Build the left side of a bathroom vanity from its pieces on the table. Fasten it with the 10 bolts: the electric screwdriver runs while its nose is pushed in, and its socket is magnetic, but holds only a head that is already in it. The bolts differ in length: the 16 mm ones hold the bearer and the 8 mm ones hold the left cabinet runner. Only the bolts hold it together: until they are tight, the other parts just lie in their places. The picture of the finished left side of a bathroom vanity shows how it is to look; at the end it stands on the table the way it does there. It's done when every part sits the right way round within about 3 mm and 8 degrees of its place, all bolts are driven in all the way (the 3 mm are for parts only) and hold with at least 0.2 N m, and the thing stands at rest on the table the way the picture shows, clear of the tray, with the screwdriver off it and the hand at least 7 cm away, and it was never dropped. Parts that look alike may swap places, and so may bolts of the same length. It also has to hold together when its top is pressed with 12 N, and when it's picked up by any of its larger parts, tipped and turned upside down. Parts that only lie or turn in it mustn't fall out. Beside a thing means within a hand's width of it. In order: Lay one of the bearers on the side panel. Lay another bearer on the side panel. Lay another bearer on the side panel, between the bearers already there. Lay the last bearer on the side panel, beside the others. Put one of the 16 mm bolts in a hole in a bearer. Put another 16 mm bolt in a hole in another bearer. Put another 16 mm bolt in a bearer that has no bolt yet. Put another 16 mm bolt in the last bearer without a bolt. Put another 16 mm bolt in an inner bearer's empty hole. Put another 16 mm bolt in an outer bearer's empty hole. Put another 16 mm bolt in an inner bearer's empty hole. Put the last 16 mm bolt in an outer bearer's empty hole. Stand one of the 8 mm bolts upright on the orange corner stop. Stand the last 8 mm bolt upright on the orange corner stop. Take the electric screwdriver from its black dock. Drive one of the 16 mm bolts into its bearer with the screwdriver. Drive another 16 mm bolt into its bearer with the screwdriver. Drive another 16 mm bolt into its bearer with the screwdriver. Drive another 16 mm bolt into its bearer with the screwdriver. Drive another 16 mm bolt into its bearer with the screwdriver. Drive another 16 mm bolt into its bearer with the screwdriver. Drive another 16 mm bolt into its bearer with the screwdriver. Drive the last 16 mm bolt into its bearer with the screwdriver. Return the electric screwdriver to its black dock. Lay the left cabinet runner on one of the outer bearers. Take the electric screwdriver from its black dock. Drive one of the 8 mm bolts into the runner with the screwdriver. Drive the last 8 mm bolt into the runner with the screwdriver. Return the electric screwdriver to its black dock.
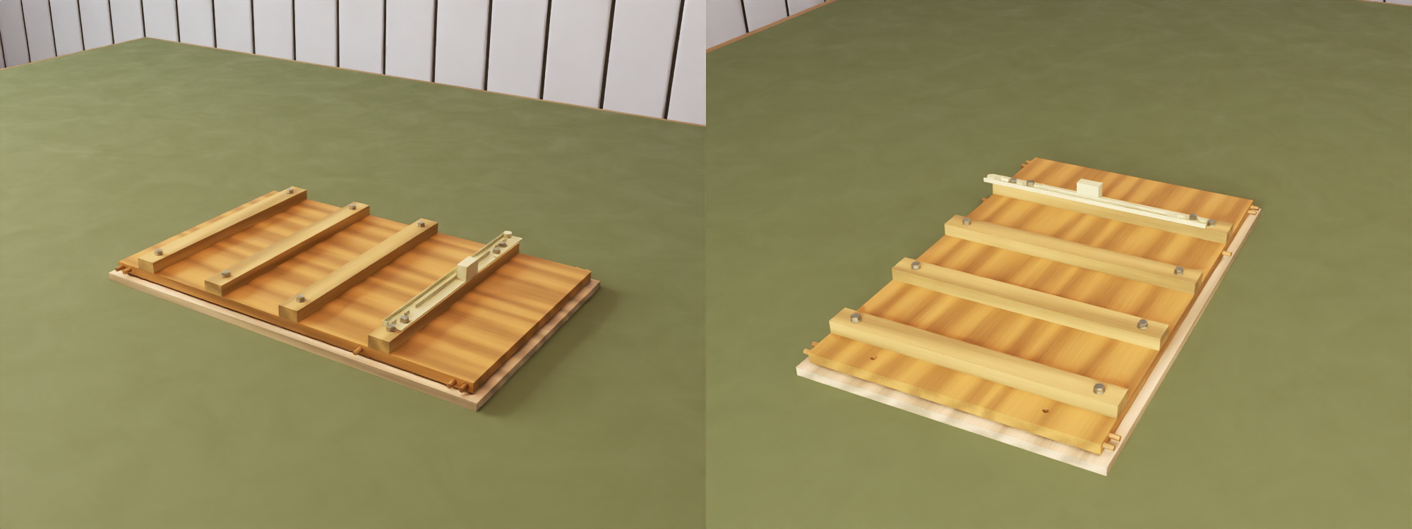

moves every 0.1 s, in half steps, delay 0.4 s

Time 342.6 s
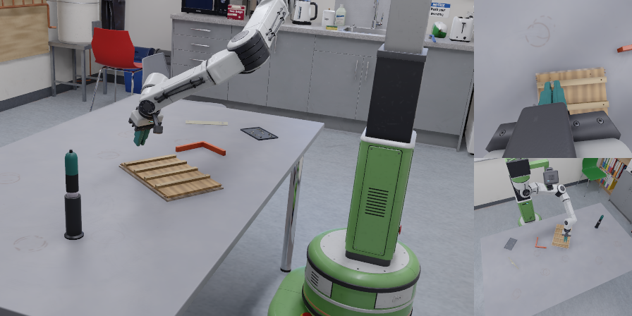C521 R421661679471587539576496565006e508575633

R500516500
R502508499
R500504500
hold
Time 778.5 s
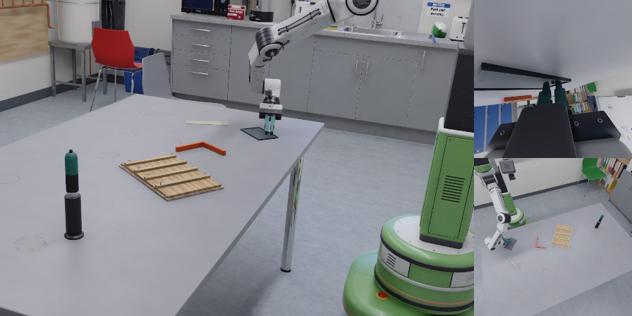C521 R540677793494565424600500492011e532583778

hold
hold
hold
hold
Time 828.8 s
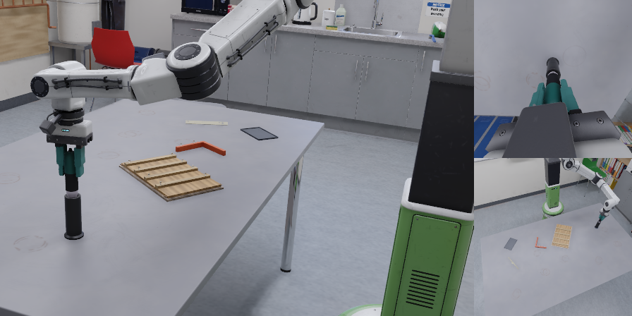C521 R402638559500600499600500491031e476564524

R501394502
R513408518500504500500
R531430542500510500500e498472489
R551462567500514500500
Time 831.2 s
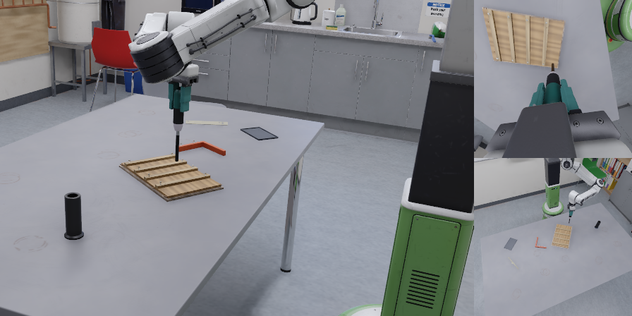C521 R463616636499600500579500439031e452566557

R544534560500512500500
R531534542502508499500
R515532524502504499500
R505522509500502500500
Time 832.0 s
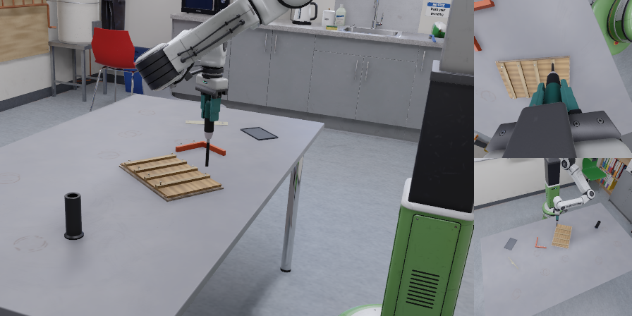C521 R482630660500600500568500427031e452576583

hold
hold
hold
hold
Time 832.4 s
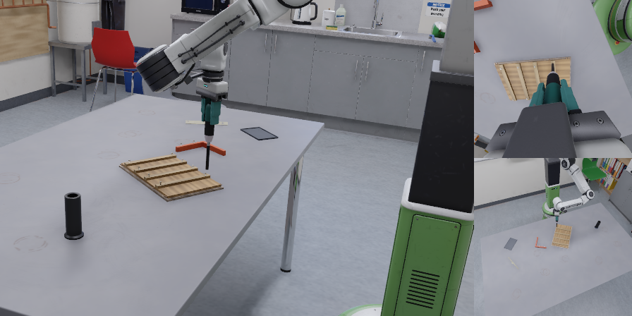C521 R482631660499600500568501426031e452576583

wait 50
R499502496
R496506493
R495506494
R497504497
R500502500
R500500500
R500500500
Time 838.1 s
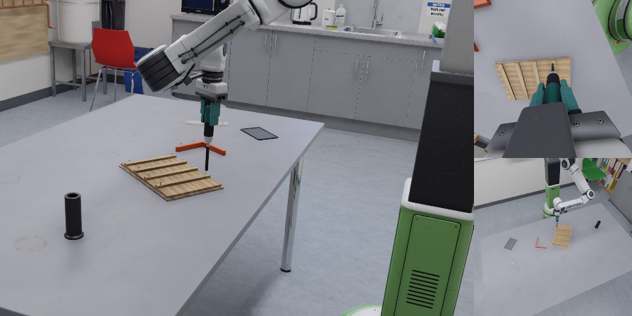C521 R481632659499600500568501426031e453576581

R500500500
hold
R498500501
hold
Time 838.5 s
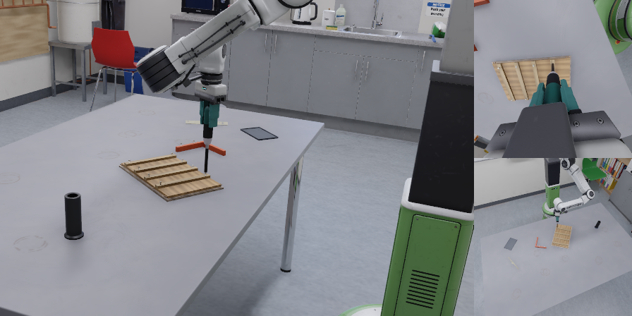C521 R481633659499600500568501426031e453576581

R500500500
R502500499
R502502499
hold
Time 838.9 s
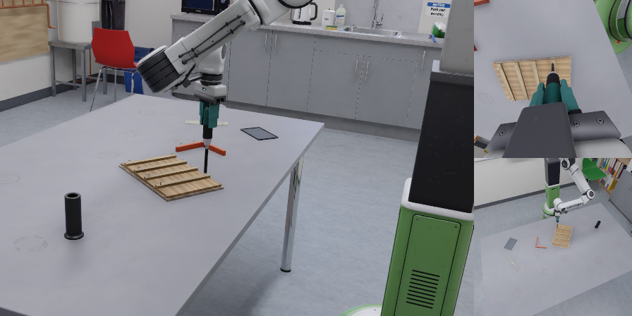C521 R481634659499600500568501426031e453577581

R500498500
hold
hold
hold
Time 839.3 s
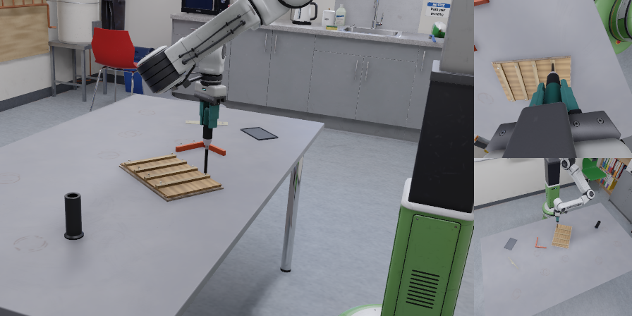C521 R481634659499600500568501426031e453577581

hold
hold
hold
hold
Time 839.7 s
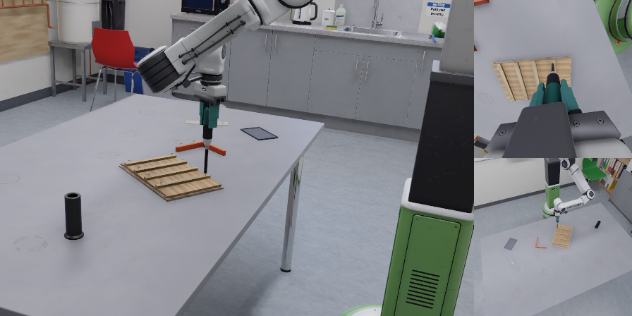C521 R481634659499600500568501426031e453577581

hold
hold
hold
hold
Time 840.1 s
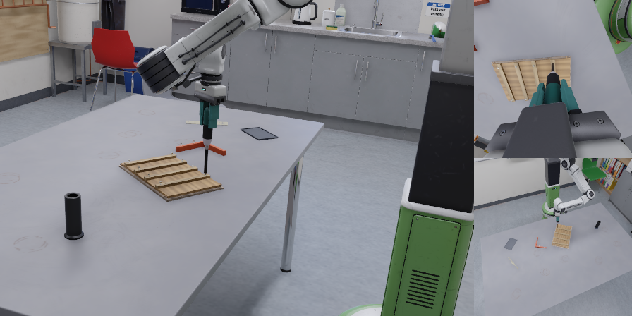C521 R481634659499600500568501426031e453577581

hold
hold
hold
hold
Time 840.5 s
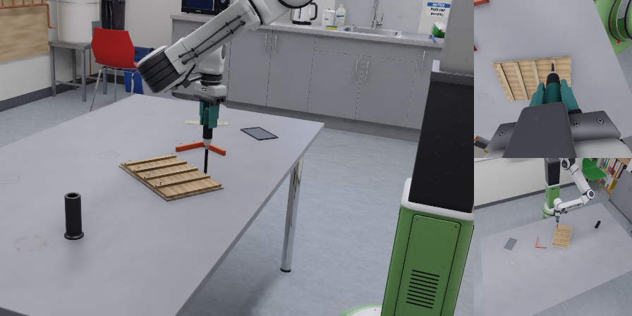C521 R481634659499600500568501426031e453577581

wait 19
R500494500
hold
hold
R503498500
R503500500
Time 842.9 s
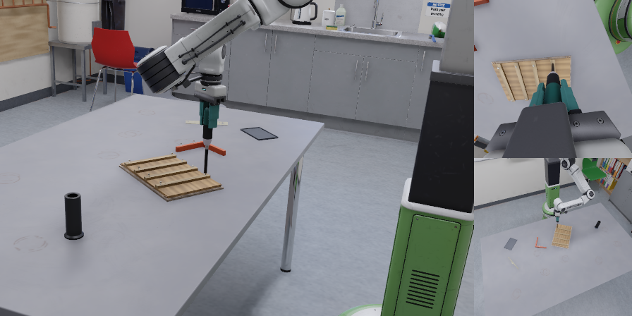C521 R481634659499600500568501426031e453577581

hold
R500500500
R500500500
R500500500
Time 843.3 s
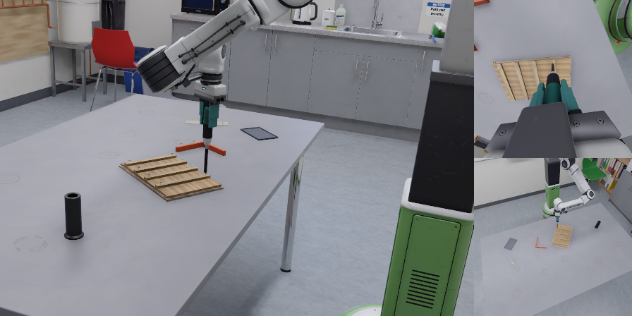C521 R481633659499600500568501426031e453577581

hold
R500500500
hold
hold
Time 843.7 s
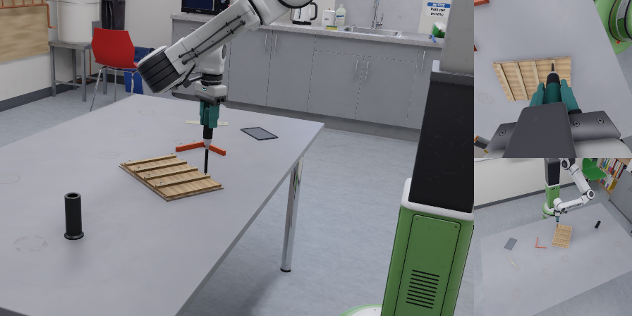C521 R481634659499600500568501426031e453577581

hold
hold
hold
hold
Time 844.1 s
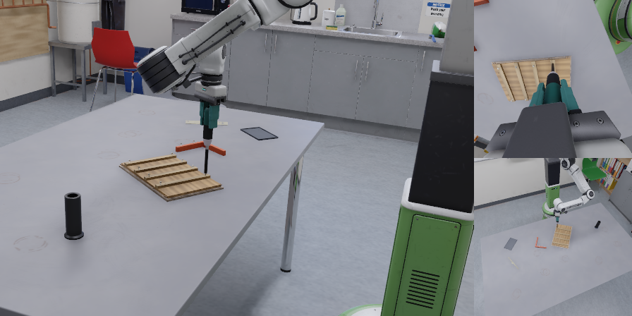C521 R481634659499600500568501426031e453577581

hold
hold
hold
hold
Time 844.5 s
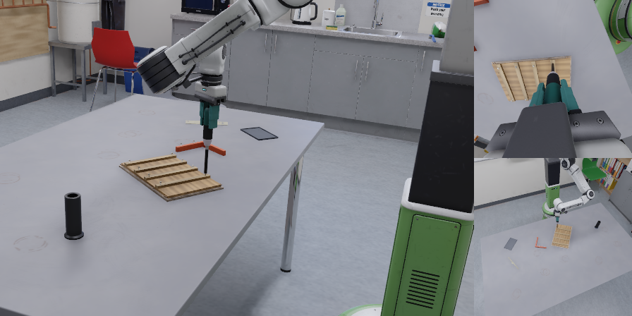C521 R481634659499600500568501426031e453577581

hold
hold
hold
hold
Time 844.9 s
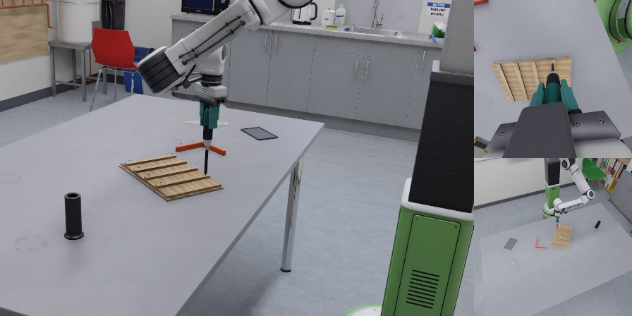C521 R481634659499600500568501426031e453577581

hold
hold
hold
hold
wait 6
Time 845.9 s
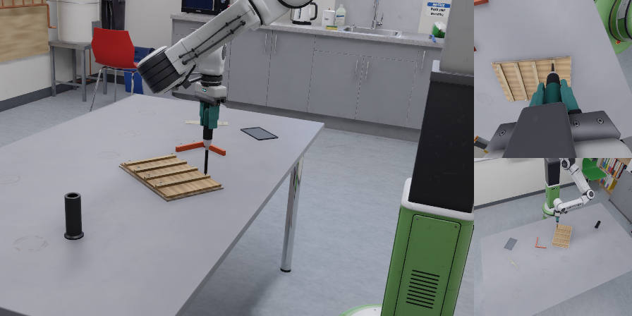C521 R481634659499600500568501426031e453577581

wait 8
R500498500
R500500500
R502502499
R502504499
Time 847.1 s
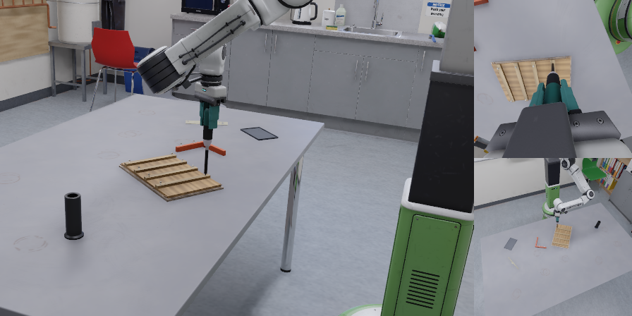C521 R481634659499600500568501426031e453577581

R502508499
hold
R500506500
R499506498
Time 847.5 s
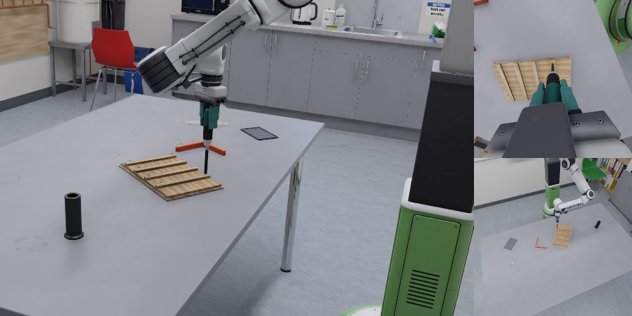C521 R481635659499600500568501426031e453577581

R499508498
hold
hold
hold
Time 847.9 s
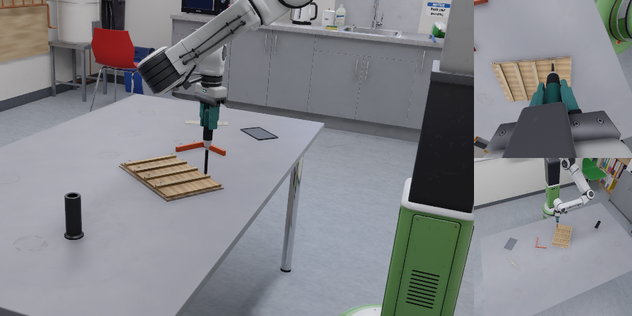C521 R481635659499600500568501426031e453577581

hold
R500506500
hold
hold
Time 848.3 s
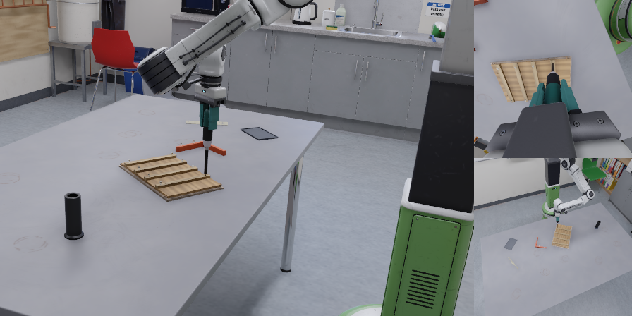C521 R481635659500600500568501426031e453577581

hold
R502506499
R502508499
hold
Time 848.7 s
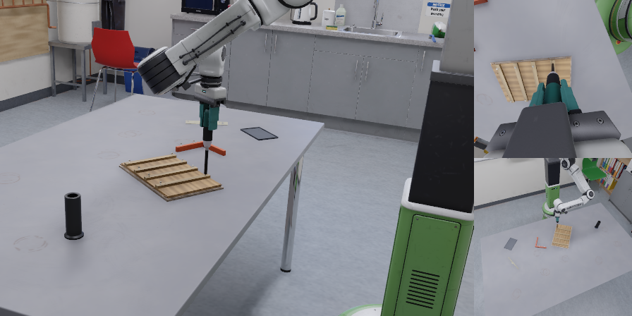C521 R481635659500600500568500426031e453577581

hold
hold
hold
hold
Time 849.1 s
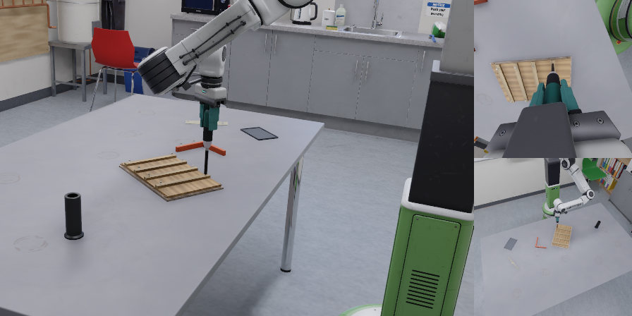C521 R481636659499600500568501426031e453577581

hold
hold
hold
hold
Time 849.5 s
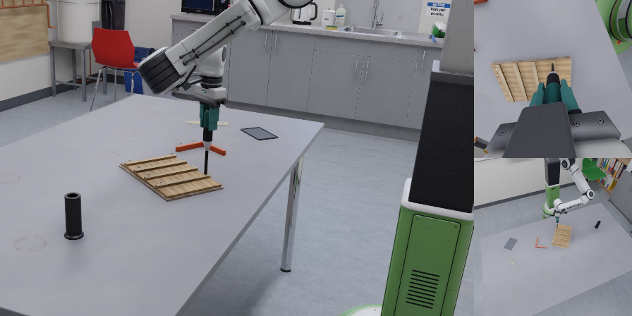C521 R481636659499600500568501426031e453577581

hold
hold
R500506500
hold
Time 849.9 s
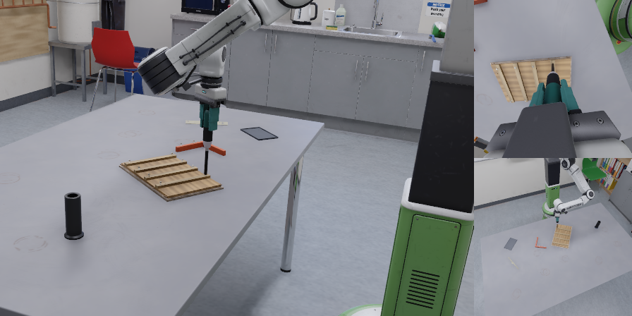C521 R481636659499600500568501426031e453577581

R502506499
R502506499
hold
R499506498
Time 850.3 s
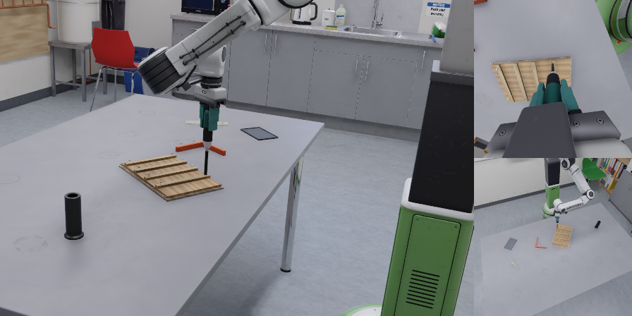C521 R481636659499600500568501426031e453577581

hold
R502508499
R502508499
hold
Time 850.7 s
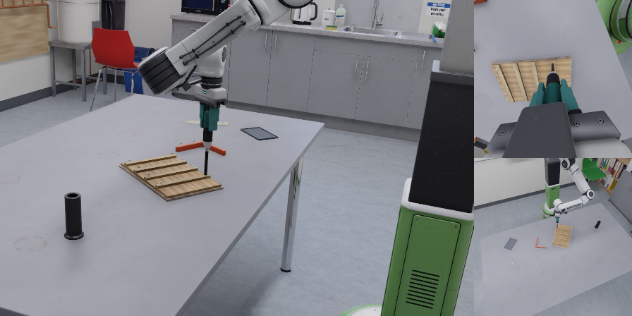C521 R481636659499600500568501426031e453577581

hold
hold
hold
hold
